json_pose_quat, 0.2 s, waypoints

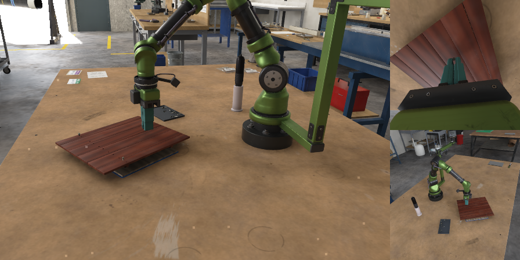R 396 -20 72, 1 0 -100, -26 97 0, 6. Camera 472 911 459, -22 -89 -40, -97 23 2
{"arm": {"position": [0.396, -0.020, 0.072], "rotation": [0.004, -0.131, 0.991, 0.000], "gripper": 0.006}}

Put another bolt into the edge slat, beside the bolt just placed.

{"arm": {"position": [0.410, 0.013, 0.071], "rotation": [-0.029, -0.302, 0.953, -0.011], "gripper": 0.000}}
